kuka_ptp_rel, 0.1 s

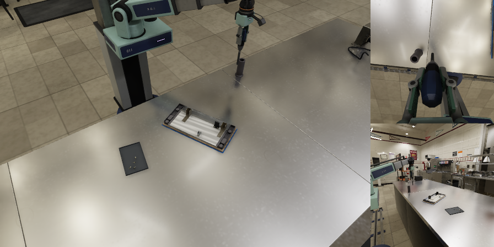R joints -34 106 101 101 0 -105 24, 580 360 1025, 2 0 -100, 18 -98 0, 30. Torso joints 580. Base. Camera 1359 -471 1647, -56 36 -74, 55 84 -1

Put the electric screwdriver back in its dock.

PTP_REL {A1 -1.37, A2 0.01, A3 1.7, A4 1.7, A5 -0.02, A6 -0.01, A7 1.37}
GRIP(0.7)
